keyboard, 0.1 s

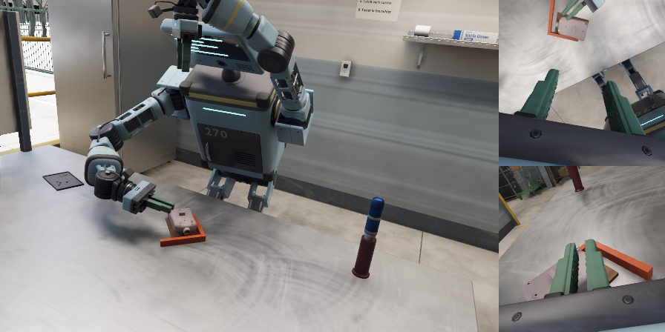R -192 516 974, 96 16 -23, -25 8 -97, 10. L -175 111 1048, -1 100 0, -37 0 93, 53. Base. Camera 603, 3 35 94, 100 -10 0

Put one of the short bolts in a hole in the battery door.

R> a9 r4 w8 i5 e2
